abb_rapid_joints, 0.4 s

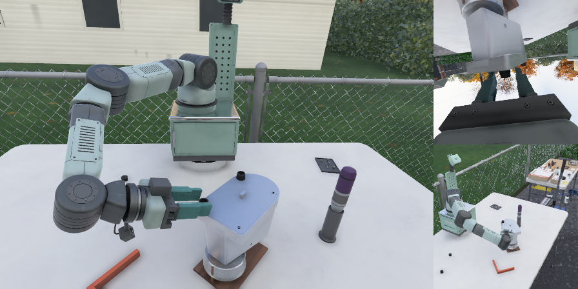R joints 44 87 64 60 -3 91 -113, 517 -30 207, -34 89 -30, -93 -36 0, 42. Camera 923 -43 551, -89 10 -45, 9 100 4
MoveAbsJ [44.1,87.3,63.9,60.3,-3.2,91.3,-112.7], vmax, fine, tool0;
g_MoveTo 41.8;

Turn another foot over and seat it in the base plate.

MoveAbsJ [51.0,81.8,64.6,71.8,-1.6,83.9,-110.0], vmax, fine, tool0;
